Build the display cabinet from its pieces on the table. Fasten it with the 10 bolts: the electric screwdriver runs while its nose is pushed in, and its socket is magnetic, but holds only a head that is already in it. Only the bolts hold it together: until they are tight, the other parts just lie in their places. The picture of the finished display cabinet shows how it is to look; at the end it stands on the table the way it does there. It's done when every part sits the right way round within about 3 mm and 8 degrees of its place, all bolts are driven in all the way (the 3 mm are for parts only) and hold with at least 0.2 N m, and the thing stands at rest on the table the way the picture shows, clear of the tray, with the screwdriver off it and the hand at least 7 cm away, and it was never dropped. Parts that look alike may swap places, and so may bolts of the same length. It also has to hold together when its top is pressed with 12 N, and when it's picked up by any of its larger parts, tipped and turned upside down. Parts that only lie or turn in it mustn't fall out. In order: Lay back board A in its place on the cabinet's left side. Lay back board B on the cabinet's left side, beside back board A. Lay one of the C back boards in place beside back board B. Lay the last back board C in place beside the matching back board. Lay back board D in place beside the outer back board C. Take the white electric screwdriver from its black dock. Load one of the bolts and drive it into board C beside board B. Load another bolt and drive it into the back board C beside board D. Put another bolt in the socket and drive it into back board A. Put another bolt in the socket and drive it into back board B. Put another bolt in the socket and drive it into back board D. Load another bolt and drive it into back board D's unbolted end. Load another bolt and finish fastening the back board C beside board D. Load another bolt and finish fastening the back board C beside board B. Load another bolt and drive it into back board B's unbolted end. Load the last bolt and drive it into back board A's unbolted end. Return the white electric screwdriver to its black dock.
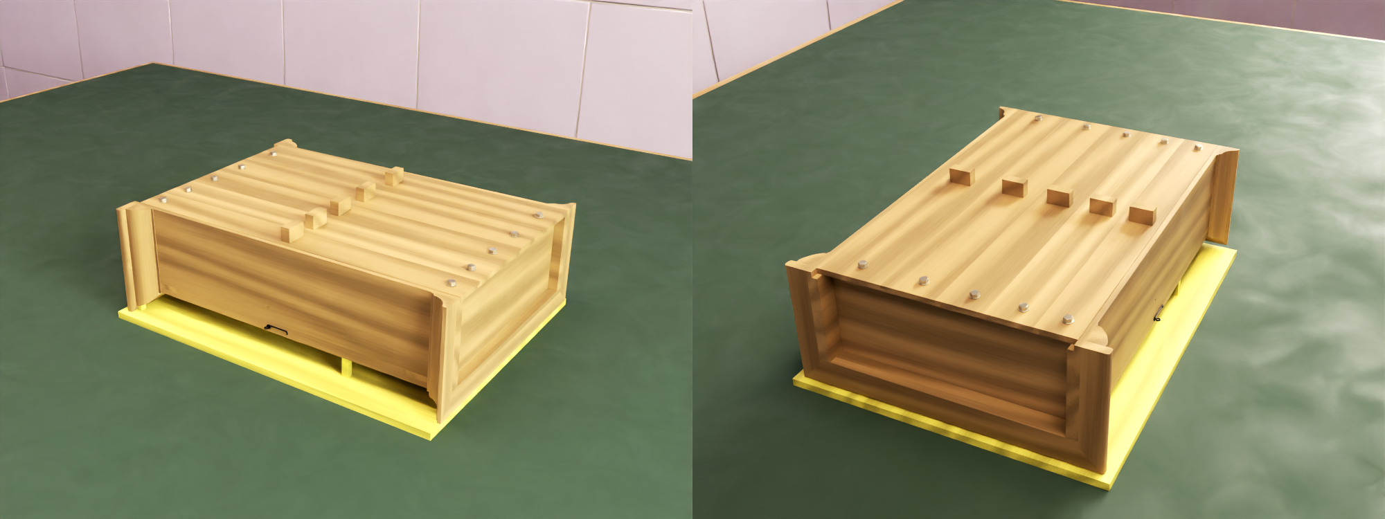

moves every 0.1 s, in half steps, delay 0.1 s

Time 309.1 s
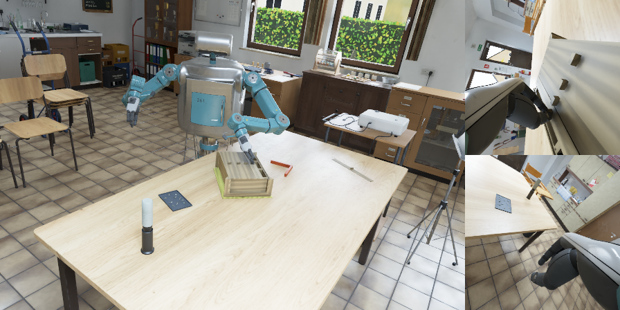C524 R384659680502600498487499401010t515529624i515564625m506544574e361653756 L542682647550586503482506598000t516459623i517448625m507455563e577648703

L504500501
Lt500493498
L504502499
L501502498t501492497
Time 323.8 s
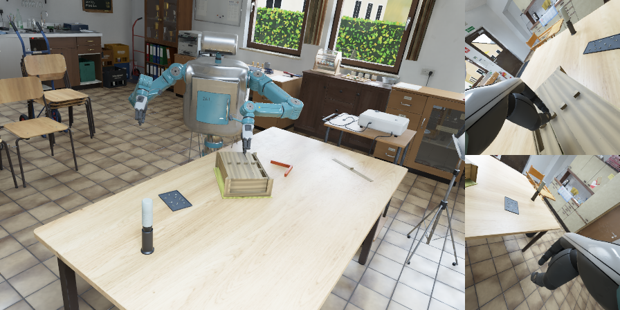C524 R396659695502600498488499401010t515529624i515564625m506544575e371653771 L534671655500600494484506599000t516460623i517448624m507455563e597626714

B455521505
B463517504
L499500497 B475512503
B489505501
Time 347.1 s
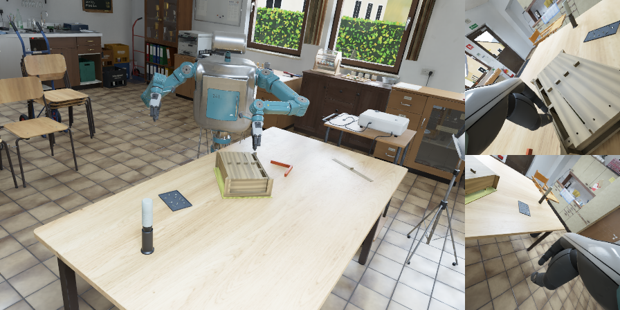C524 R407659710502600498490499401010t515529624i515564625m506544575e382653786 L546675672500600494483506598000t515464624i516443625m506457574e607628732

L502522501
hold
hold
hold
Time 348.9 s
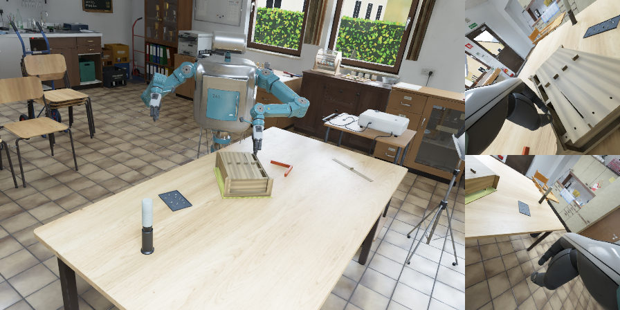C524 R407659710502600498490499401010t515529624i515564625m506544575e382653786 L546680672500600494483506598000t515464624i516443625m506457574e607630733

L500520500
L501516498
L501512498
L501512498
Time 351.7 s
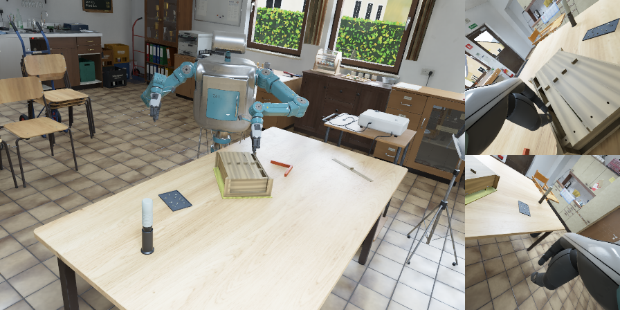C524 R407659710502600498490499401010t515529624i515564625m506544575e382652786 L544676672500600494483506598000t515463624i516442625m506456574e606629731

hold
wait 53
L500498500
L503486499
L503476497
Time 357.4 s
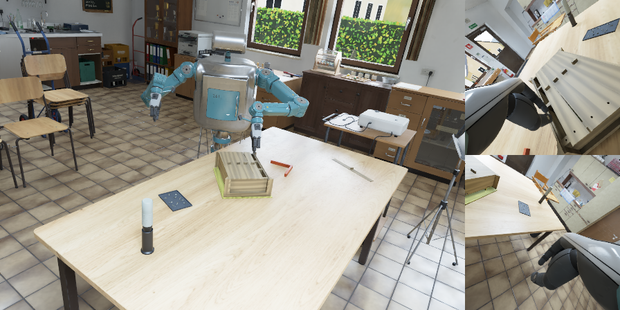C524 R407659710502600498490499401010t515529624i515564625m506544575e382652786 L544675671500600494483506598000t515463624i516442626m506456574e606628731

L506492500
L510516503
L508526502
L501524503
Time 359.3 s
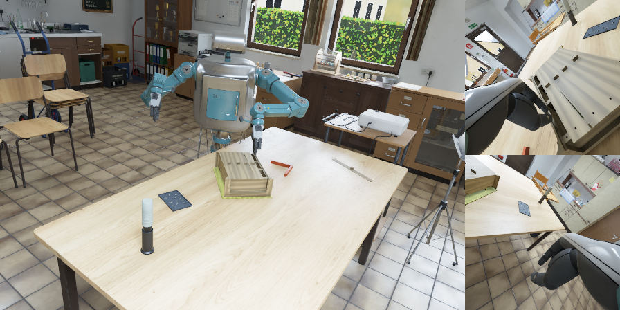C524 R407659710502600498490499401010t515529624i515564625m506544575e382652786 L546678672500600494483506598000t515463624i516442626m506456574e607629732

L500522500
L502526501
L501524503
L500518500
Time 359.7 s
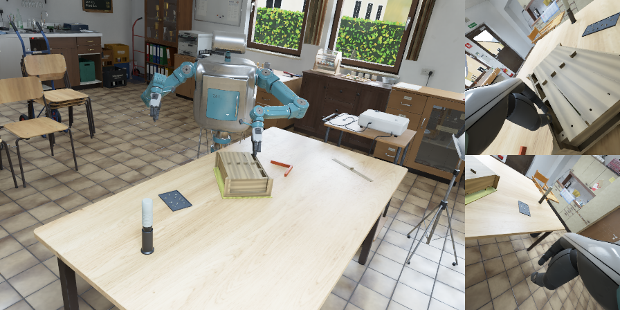C524 R407659710502600498490499401010t515529624i515564625m506544575e382652786 L546683672500600494483506598000t515463624i516442626m506456574e607631733

L500514500
L500512500
L501512498
L499512497
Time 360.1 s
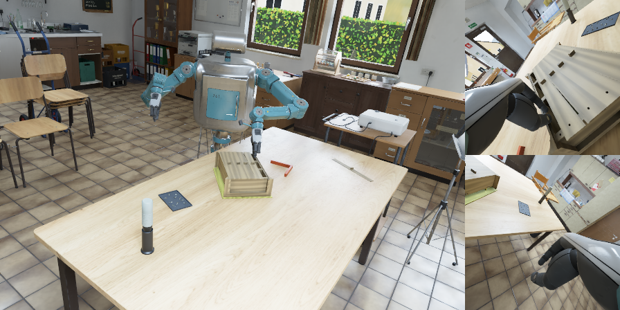C524 R407659710502600498490498401010t515529624i515564625m506544575e382652786 L545684672500600494483506598000t514463624i516443626m506456574e606632733

L498512499t502501501
L498512499
L496512499t504501501
L496514499
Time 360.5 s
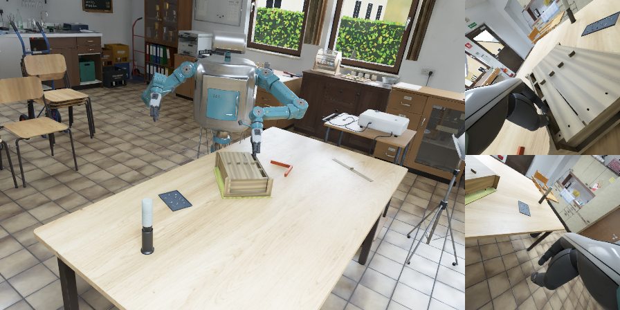C524 R407659710502600498490498401010t515529624i515564625m506544575e382652786 L545684672500600494483506598000t512464624i516443626m506456574e606632733

L496514499t505501501
L496514499t506501501
hold
L496512501t507501501
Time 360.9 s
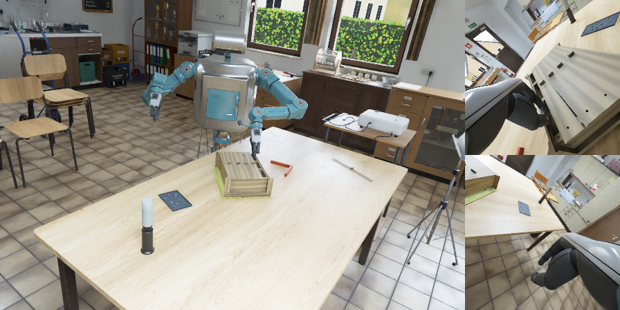C524 R407659710502600498490499401010t515529624i515564625m506544575e382653786 L545685672501600495483505598000t516464625i516443626m506456574e605633732

L496500499499500502500t502500500e499494496
L496498501
hold
L498494499
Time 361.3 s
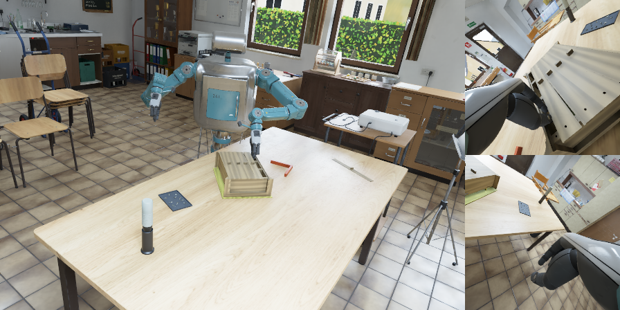C524 R407659710502600498490499401010t515529624i515564625m506544575e382653786 L544685672500600495482505598000t516464625i516442626m506456574e605632732

L500490500t502499500
L499480502
L499468502t500500499
L498462499t499500500
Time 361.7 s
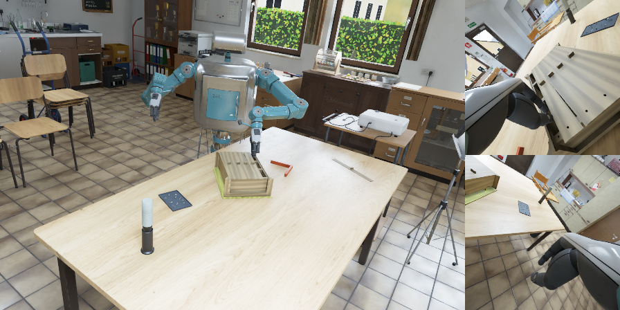C524 R407659710502600498490499401010t515529624i515564625m506544575e382653786 L544681672500600494483506598000t517463625i516442626m507456574e606631732

L496462499t498500500
L494474498
hold
hold
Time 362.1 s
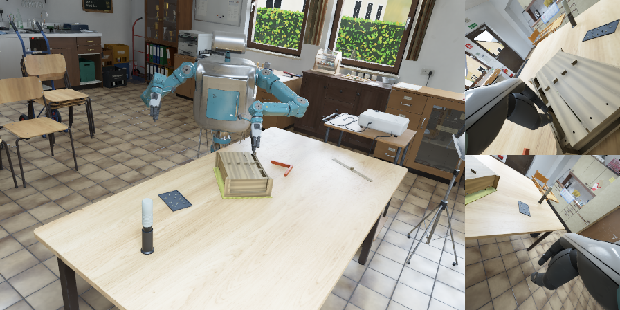C524 R407659710502600498490499401010t515529624i515564625m506544575e382653786 L544676672500600494483506598000t515463625i516442626m507456574e605629731

hold
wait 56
L500494500
L501480498
L504482499
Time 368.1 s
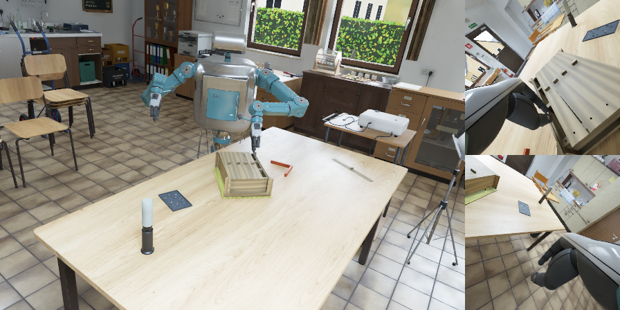C524 R407659710502600498490499401010t515529624i515564625m506544575e382653786 L544674671500600494483506598000t515463625i516442626m507456574e606628730

L510506501
L512526502
L510530503
L504522501
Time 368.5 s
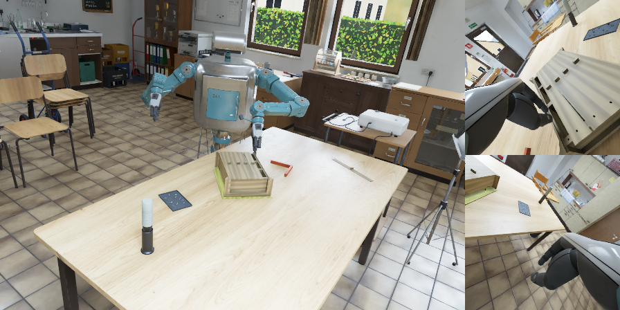C524 R407659710502600498490499401010t515529624i515564625m506544575e382653786 L546678672500600494483505598000t515463625i516442626m507456574e607629732

L500510500
hold
hold
hold
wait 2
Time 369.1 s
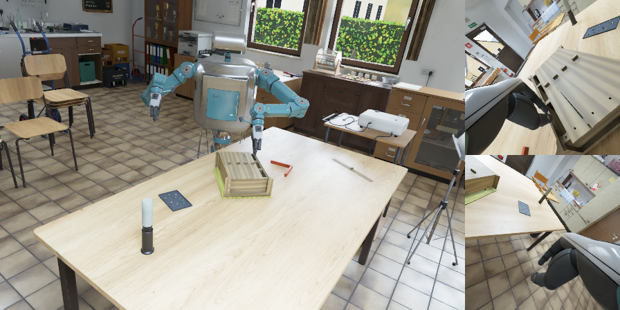C524 R407659710502600498490499401010t515529624i515564625m506544575e382653786 L546679672500600494483506598000t515463625i516442626m507456574e607630732

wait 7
L500506500
L499518502
L499526502
L500524500e498504499
L500520500
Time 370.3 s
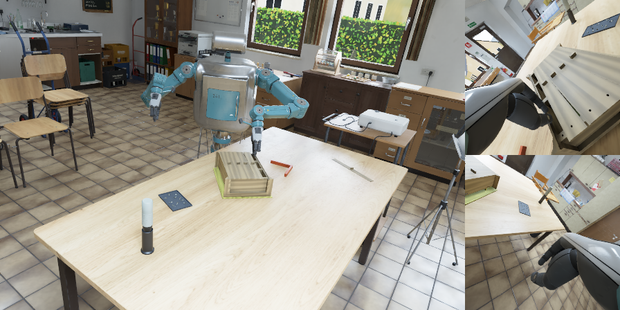C524 R407659710502600498490499401010t515529624i515564625m506544575e382653786 L545683672500600494483505598000t515463625i516442626m507456574e606631733

L503514499
L503516499
Lt501501500
L501516498501498498500
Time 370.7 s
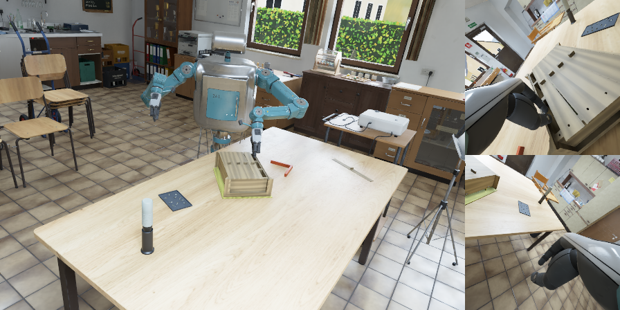C524 R407659710502600498490498401010t515529624i515564625m506544575e382653786 L545684672500600494483506598000t514463624i516442626m507456574e606631732

L501514498
L500514500
L498514499t503500500
hold
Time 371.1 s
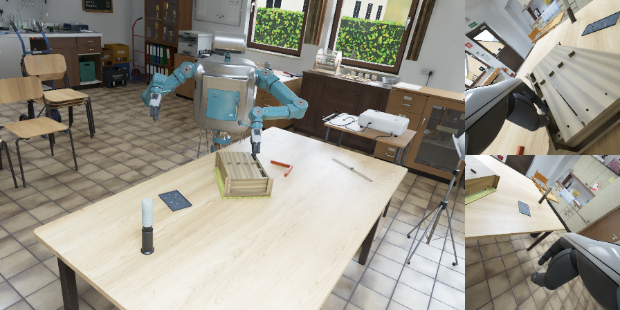C524 R407659710502600498490498401010t515529624i515564625m506544575e382653786 L545684672500600494482506598000t513464624i516442626m507456574e605632732

L497514497t505500501
hold
L496512499
hold
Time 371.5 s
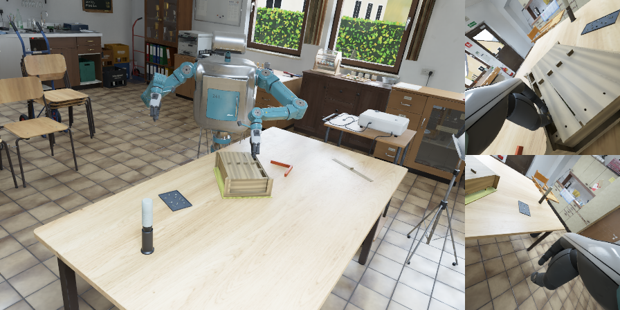C524 R407659710502600498490499401010t515529624i515564625m506544575e382653786 L545686671501600495482505598000t516464625i516442626m507456574e605633732

L494498500t502500500
L494500498t501500500
hold
L498498499t500500499
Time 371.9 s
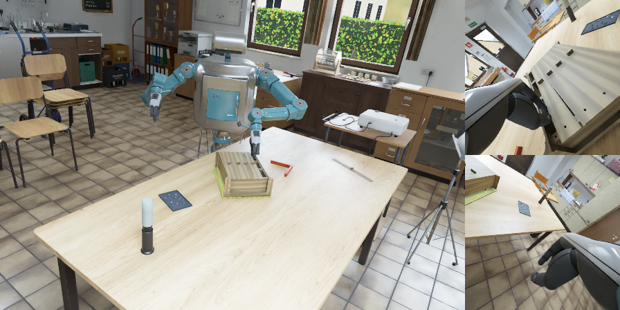C524 R407659710502600498490498401010t515529624i515564625m506544575e382653786 L544686671501600494482506598000t516464625i516442626m507456574e605633732

L500494500
L502484501t499500500
L503470499
L501462498
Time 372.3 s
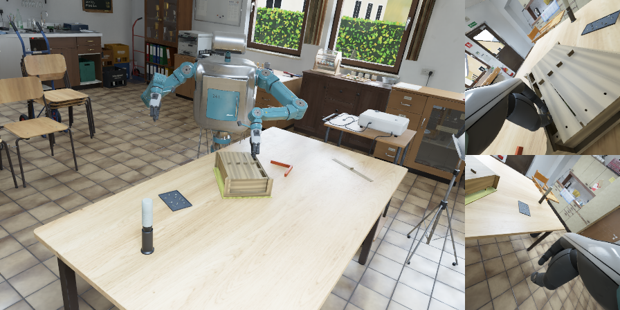C524 R407659710502600498490499401010t515529624i515564625m506544575e381653786 L544683672500600494482506598000t515464624i516442626m507456574e605631731

L496464499
L496474499
L496486499
hold
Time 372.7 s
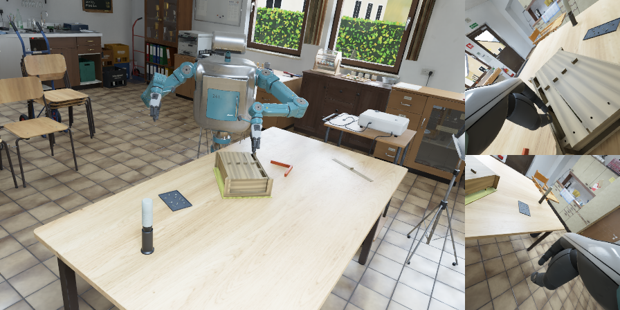C524 R407659710502600498490499401010t515529624i515564625m506544575e381653786 L544676671500600494482506598000t515464625i516442626m507456574e605629730

hold
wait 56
L500498500
L500486500
L502478501
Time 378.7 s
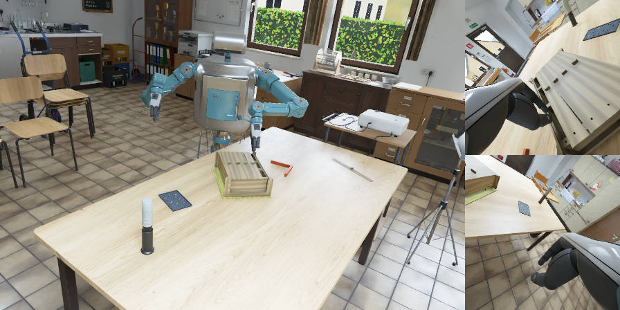C524 R407659710502600498490499401010t515529624i515564625m506544575e381653786 L544676671500600494482506598000t515464625i516442626m507456574e605629730

L509496505
L515518507
L511528506
L503524503e504502506
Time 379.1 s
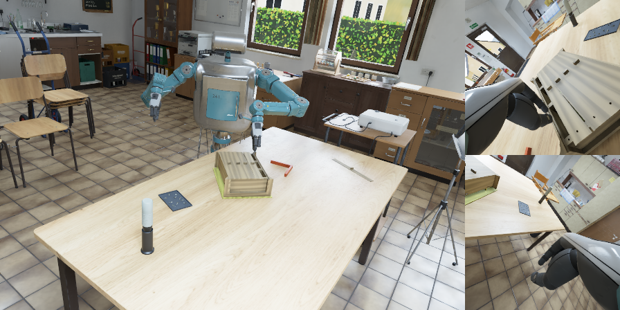C524 R407659710502600498490499401010t515529624i515564625m506544575e381653786 L546676672500600494482506598000t515464625i516442626m507456574e607630732

L500514500
hold
hold
hold
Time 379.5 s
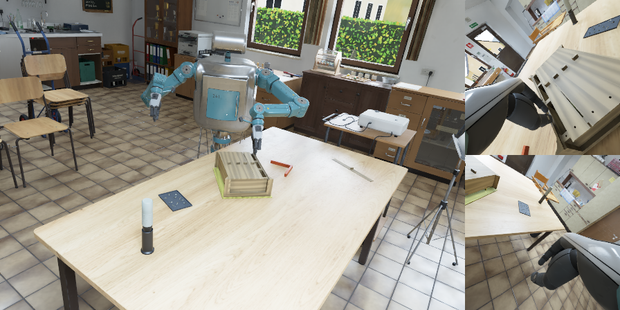C524 R407659710502600498490499401010t515529624i515564625m506544575e382653786 L546679672500600494482506598000t515464625i516442626m507456574e607629732

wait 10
L500506500
L498518499
L497526497
L499524497
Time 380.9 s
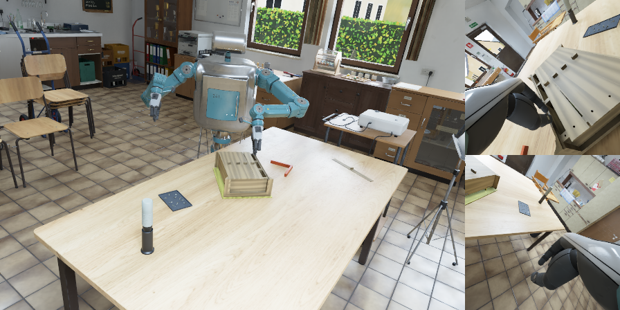C524 R407659710502600498490499401010t515529624i515564625m506544575e382653786 L545681672500600494482506598000t515464625i516442626m507456574e606631732

L500520500
L500514500
L500514500t501500500
L500514500
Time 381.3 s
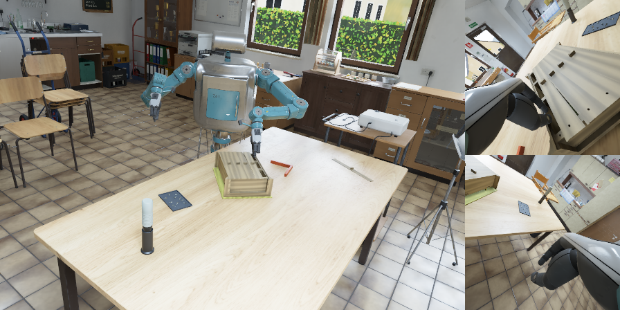C524 R407659710502600498490498401010t515529624i515564625m506544575e382653786 L545684672500600494482506598000t514463624i516442626m507456574e606632732

L498514499
L499514497t503500500
L499514497
L496514499
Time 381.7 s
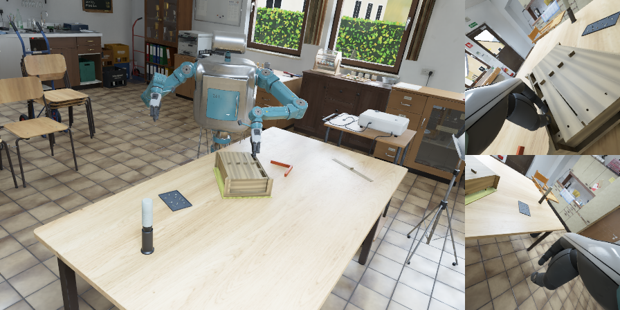C524 R407659710502600498490498401010t515529624i515564625m506544575e382653786 L545684672501600494482506598000t512464624i516442626m507456574e605632732

L496514499t505500501
hold
L496502499t502500500
L494498500t501500500
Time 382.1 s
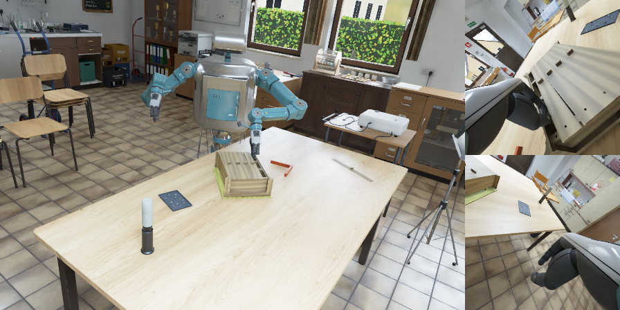C524 R407659710502600498490499401010t515529624i515564625m506544575e382653786 L544686671501600494482506598000t516464625i516443626m507456574e605633732

L494500498
hold
L498496499
L499492502
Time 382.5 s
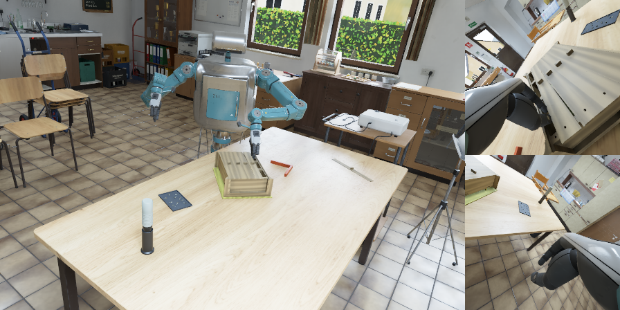C524 R407659710502600498490498401010t515529624i515564625m506544575e382653786 L544685671501600494482506598000t515464625i516442626m507456574e604633732

L500484500
L501472498
L499464497
L496462499t499500500
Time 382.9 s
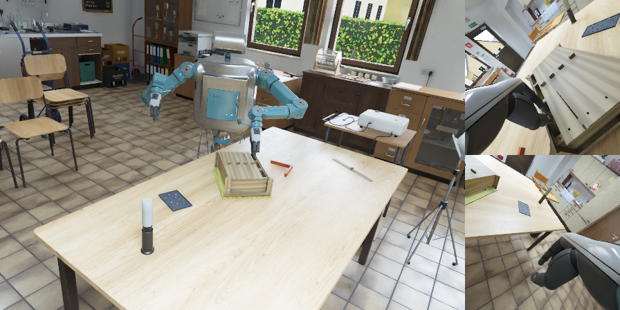C524 R407659710502600498490499401010t515529624i515564625m506544575e382653786 L544680671500600494482506598000t516464625i516442626m507456574e605631731

L494470498
hold
hold
hold
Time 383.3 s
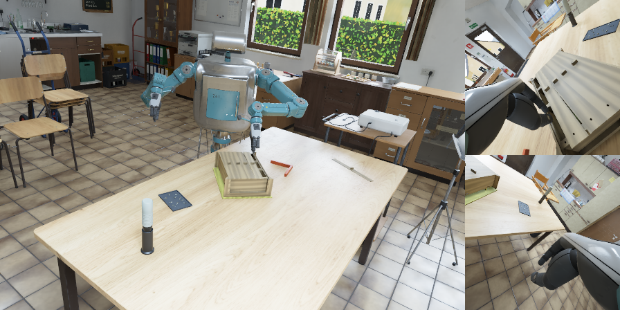C524 R407659710502600498490499401010t515529624i515564625m506544575e382653786 L543676671500600494482506598000t515464625i516442626m507456574e605630730

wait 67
L499490496501500498500t500504500i499496500
L494472487502500492500t500510500i499490500e485482480
L480464466504500480500t500515500i499485500
L457474438509498461500t500515500i500485500
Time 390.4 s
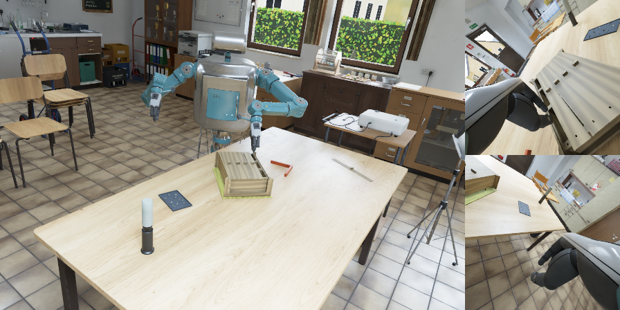C524 R407659710502600498490498401010t515529624i515564625m506544575e382652786 L543672669505600495482506598009t515470625i515436626m507456574e600627726

L442488420512498445500
L440496419511498441500
L454504436508498450500
L475520467503500472500
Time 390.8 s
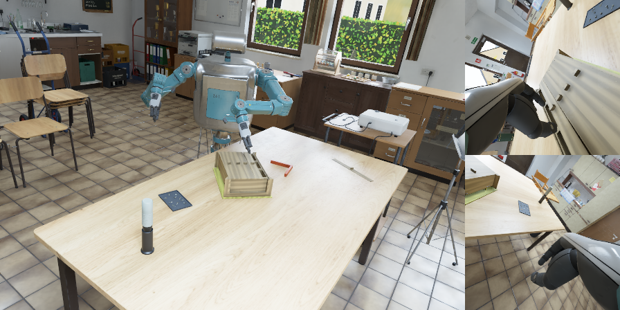C524 R407659710502600498490499401010t515529624i515564625m506544575e382652786 L532670653541591504483504598027t515482625i515424626m507456574e568623712

L491530489
L499522497
hold
hold
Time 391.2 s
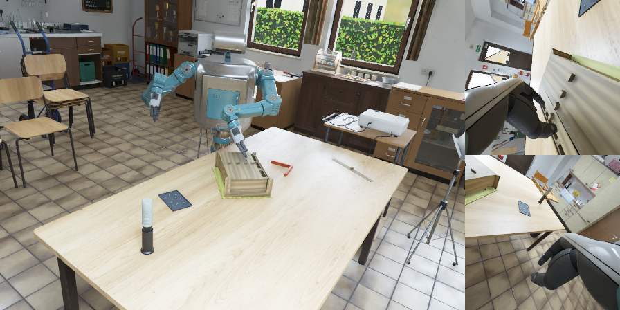C524 R407659710502600498490499401010t515529624i515564625m506544575e382652786 L531674651549587504483505598028t515483625i515424626m507456574e564625712

hold
hold
L500500500501500498500
hold
L500500500500500500500
